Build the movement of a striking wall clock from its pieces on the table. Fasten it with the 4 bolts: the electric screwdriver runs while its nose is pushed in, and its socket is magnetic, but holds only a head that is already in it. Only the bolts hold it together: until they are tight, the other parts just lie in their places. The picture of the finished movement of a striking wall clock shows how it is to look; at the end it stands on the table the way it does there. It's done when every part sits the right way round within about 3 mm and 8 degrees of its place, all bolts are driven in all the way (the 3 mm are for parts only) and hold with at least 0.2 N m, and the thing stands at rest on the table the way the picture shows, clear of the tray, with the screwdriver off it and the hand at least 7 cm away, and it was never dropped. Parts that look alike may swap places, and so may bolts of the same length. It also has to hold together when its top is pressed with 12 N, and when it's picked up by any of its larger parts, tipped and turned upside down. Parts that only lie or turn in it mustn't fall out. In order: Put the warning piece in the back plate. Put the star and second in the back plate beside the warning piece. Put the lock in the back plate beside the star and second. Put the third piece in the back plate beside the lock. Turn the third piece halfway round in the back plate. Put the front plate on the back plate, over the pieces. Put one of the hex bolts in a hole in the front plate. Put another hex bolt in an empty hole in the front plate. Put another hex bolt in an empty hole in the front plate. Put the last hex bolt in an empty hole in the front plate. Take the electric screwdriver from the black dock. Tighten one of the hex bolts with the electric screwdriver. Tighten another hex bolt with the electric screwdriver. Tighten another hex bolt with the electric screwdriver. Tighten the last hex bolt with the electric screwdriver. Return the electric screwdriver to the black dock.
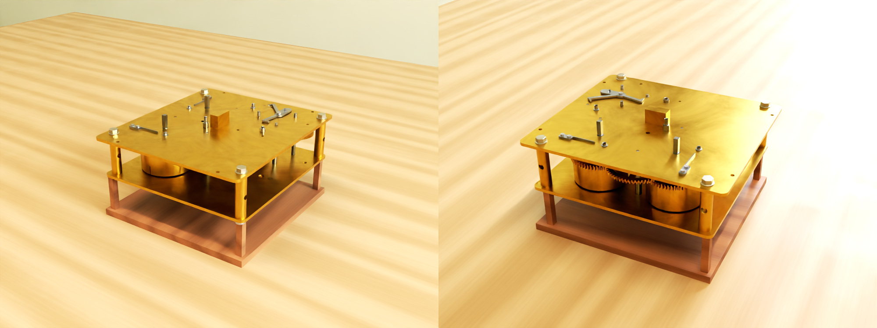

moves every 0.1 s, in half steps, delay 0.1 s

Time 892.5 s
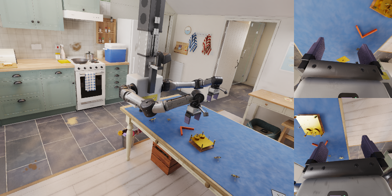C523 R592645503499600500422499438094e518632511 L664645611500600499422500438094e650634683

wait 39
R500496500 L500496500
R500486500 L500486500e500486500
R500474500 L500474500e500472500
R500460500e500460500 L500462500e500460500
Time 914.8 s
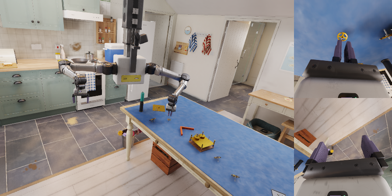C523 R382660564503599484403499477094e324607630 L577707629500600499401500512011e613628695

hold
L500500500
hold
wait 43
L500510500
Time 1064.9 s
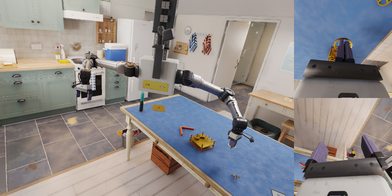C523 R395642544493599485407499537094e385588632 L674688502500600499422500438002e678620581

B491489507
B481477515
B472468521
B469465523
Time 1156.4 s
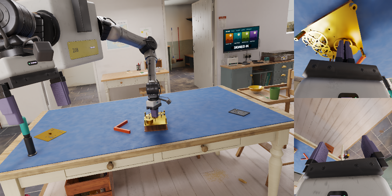C517 R445532345514599491451499413094e356479348 L500624550500600499448499415002e499516605

L498502499500428500500e488508507
L498502499500422500500
L498502499500418500500
L498502499500412500500
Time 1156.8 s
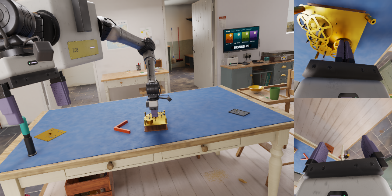C517 R445532345514599491451499413094e356479348 L500624550500600499500499400002e496518607

L498502499500408500500e486510507
L498502499500404500500
L500502500500402500500
L500502500500402500500
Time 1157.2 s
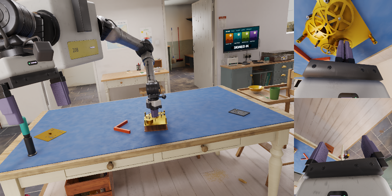C517 R445532345514599491451499413094e356479348 L500624550500600500565500424002e493521609

L500502500499404502500e487508505
L498502499500416500500
L498502499500442500500
L498502499500462500500
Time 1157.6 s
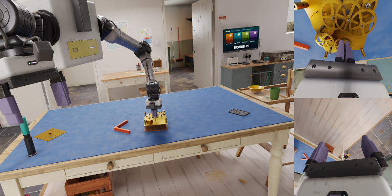C517 R445532345514599491451499413094e356479348 L500624551500600500598500478002e489523610

L500502500500468500500
L498502499500468500500e482514505
L499502497500468500500e455532513
L499502497500468500500e431548516
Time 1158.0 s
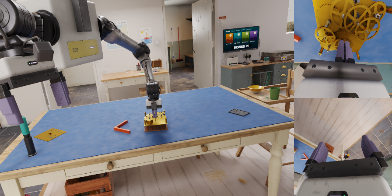C517 R445532345514599491451499413094e356479348 L500624551500600500600500506002e484526612

L498502499500468500500e420554511
L498502499499468502500e415556505
L499502497497468501500e415558498
L499502497498466499500e410562487
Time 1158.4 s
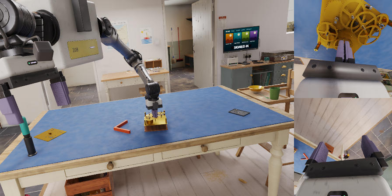C517 R445532345514599491451499413094e356479348 L500623551499600501596501527002e471535614

L499502497500458500500e390578469
L501502498500450500500e376588448
L500502500498450499500e380584431
L498502499499454497500e399570425
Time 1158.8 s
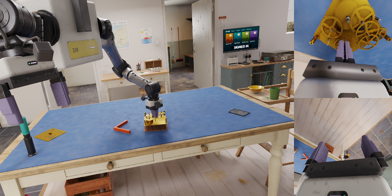C517 R444532345514599491451499413094e356479348 L501623551499600500582501557002e449551607

L497502501501470498500e438544446
hold
hold
hold
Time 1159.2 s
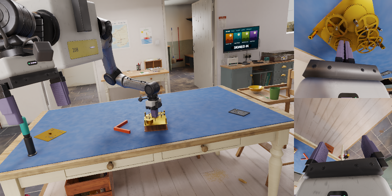C517 R445532345514599491451499413094e356479348 L500623551499600500570500571002e435560597

L501502498
hold
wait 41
L501502498e492508487
hold
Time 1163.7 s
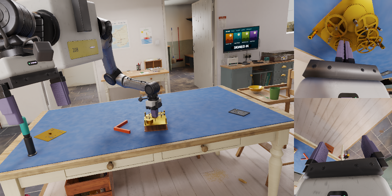C517 R445532345514599491451499413094e356479348 L500623551499600500570500571002e435560597

hold
hold
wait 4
L501502498500502500514
L501502498500502500505
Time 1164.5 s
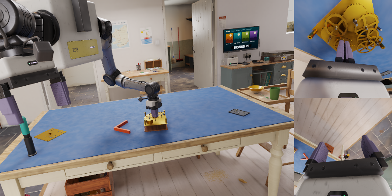C517 R444532345514599491451499413094e356479348 L500623551499600500570500571002e434561595

hold
hold
hold
L501500498
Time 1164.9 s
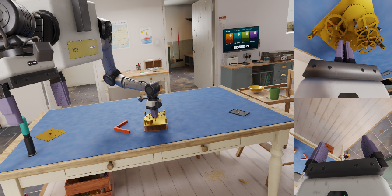C517 R444532345514599491451499413094e356479348 L500624551499600501571500571004e434561595

hold
hold
hold
Le491508489
Le486512481
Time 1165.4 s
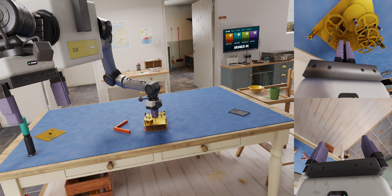C517 R444532345514599491451499413094e356479348 L501623551499600501571500570004e433562594

Le486512481
L501500498
L500498500e490508483
Le485510480
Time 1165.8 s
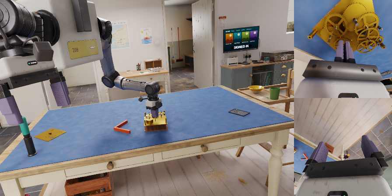C517 R444532345514599491451499413094e356479348 L501623551499600501571500570004e431564591

Le486510481
Le490510483
Le491508482
L500500500500500500506
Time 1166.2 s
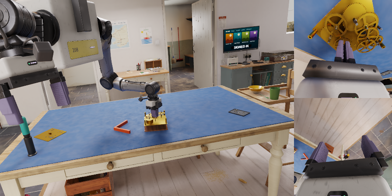C517 R444532345514599491451499413094e356479348 L501623551499600500571500570004e428566587

hold
hold
hold
hold
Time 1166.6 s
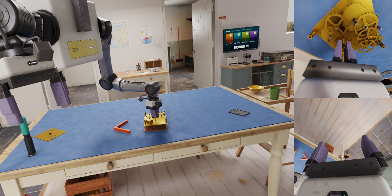C517 R444532345514599491451499413094e356479348 L501623551499600500571500570010e428566587

hold
L500498500e496504492
L501492498
L501484498e491508482
L502472501e485512473
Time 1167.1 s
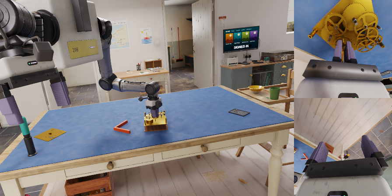C517 R444532345514599491451499413094e356479348 L501623551499600500571500570010e427566586

L498462499e482514466
L498452499
L500444500
L502442501
